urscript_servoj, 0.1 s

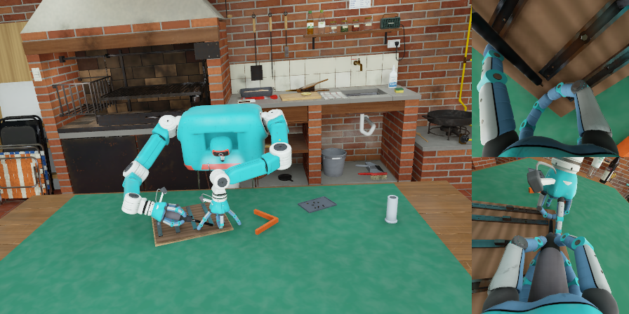R joints 52 31 -36 58 118 -78 35, 541 -103 830, -15 91 -39, 88 -6 -47, 22, tips 0 -17 123, 17 0 123, 0 19 122, -19 0 123. L joints 76 23 -72 72 -103 79 -95, 519 43 773, 3 -9 -100, -92 -39 0, 0, tips 0 4 110, 87 0 116, 0 -5 110, -86 0 116. Torso joints 369. Base. Camera 1813 335 1543, -93 -14 -33, -13 99 -7
servoj([0.9121, 0.5432, -0.6253, 1.0083, 2.0550, -1.3539, 0.6161]) # right
rq_move(210) # right
set_thumb([0.000, -0.017, 0.123]) # right
set_index([0.017, 0.000, 0.123]) # right
set_middle([0.000, 0.019, 0.122]) # right
set_ring([-0.019, 0.000, 0.123]) # right
servoj([1.3347, 0.4071, -1.2633, 1.2595, -1.7907, 1.3704, -1.6501]) # left
rq_move(255) # left
set_thumb([0.000, 0.004, 0.110]) # left
set_index([0.087, 0.000, 0.116]) # left
set_middle([0.000, -0.005, 0.110]) # left
set_ring([-0.086, 0.000, 0.116]) # left
set_torso([0.369])
set_base([0.000, 0.000, 0.0000])

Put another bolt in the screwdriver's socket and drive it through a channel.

servoj([0.9263, 0.5892, -0.6430, 1.0416, 2.0963, -1.3549, 0.6356]) # right
rq_move(240) # right
set_thumb([0.000, 0.006, 0.109]) # right
set_index([-0.013, -0.006, 0.104]) # right
set_middle([0.000, -0.008, 0.106]) # right
set_ring([0.011, -0.005, 0.104]) # right
servoj([1.3543, 0.4356, -1.2491, 1.3043, -1.7730, 1.3980, -1.6310]) # left
rq_move(248) # left
set_thumb([0.000, 0.010, 0.111]) # left
set_index([0.095, 0.000, 0.110]) # left
set_middle([0.000, -0.011, 0.111]) # left
set_ring([-0.093, 0.000, 0.111]) # left
set_torso([0.366])
